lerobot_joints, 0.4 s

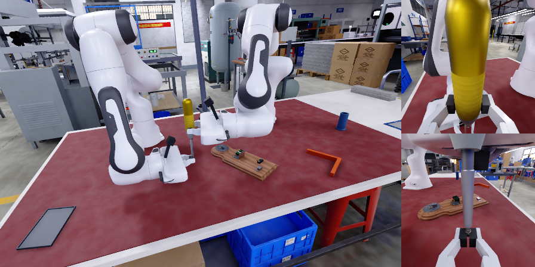R joints -18 35 11 136 80 86 10, 461 -200 95, 0 100 0, 100 0 0, 3. L joints 43 32 -4 112 112 78 34, 462 -191 225, -26 -96 1, -96 26 0, 33. Camera 1099 -321 519, -87 22 -44, 28 96 -6
{"right_j1.pos": -18.1, "right_j2.pos": 35.1, "right_j3.pos": 10.6, "right_j4.pos": 136.4, "right_j5.pos": 79.7, "right_j6.pos": 85.7, "right_j7.pos": 10.0, "right_grip.pos": 4, "left_j1.pos": 42.7, "left_j2.pos": 32.2, "left_j3.pos": -3.6, "left_j4.pos": 111.9, "left_j5.pos": 111.6, "left_j6.pos": 77.8, "left_j7.pos": 34.3, "left_grip.pos": 42}

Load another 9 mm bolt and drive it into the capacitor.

{"right_j1.pos": -18.1, "right_j2.pos": 35.2, "right_j3.pos": 10.6, "right_j4.pos": 136.4, "right_j5.pos": 79.8, "right_j6.pos": 85.6, "right_j7.pos": 10.0, "right_grip.pos": 8, "left_j1.pos": 42.5, "left_j2.pos": 31.4, "left_j3.pos": -3.6, "left_j4.pos": 112.2, "left_j5.pos": 111.6, "left_j6.pos": 78.1, "left_j7.pos": 34.8, "left_grip.pos": 0}
